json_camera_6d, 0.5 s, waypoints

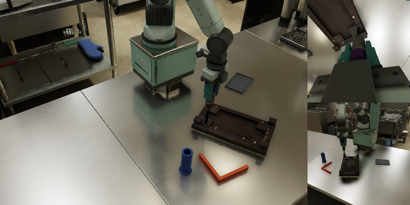R 218 -33 1081, 0 76 65, -73 45 -52, 33. Camera 882, 0 -76 -65
{"arm": {"position": [0.218, -0.033, 1.081], "rotation": [0.688, 0.474, -0.550, -0.726, 0.448, -0.522], "gripper": 0.033}}

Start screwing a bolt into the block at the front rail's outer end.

{"arm": {"position": [0.218, -0.035, 1.078], "rotation": [0.688, 0.478, -0.546, -0.726, 0.452, -0.518], "gripper": 0.023}}
